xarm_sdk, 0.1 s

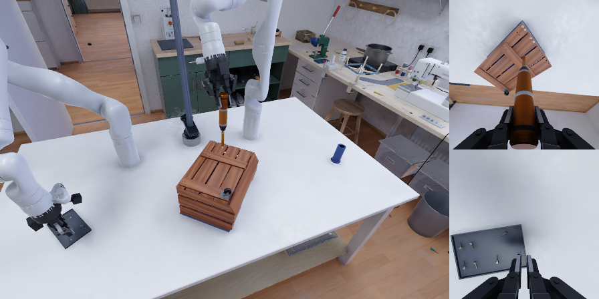R 428 -543 71, 0 12 -99, 93 37 4, 8. L 318 59 407, 48 6 -88, -13 99 -1, 31. Camera 1016 -216 807, -71 29 -64, 36 93 3
right.set_servo_cartesian([427.5, -542.7, 71.5, 177.7, -6.2, 112.2])
right.set_gripper_position(80)
left.set_servo_cartesian([318.3, 58.5, 406.9, -179.6, 28.9, -172.2])
left.set_gripper_position(304)

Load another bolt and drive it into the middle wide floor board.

right.set_servo_cartesian([429.2, -562.4, 54.6, 180.0, -0.4, 114.1])
right.set_gripper_position(90)
left.set_servo_cartesian([303.9, 98.4, 403.9, -179.9, 28.8, -172.2])
left.set_gripper_position(11)
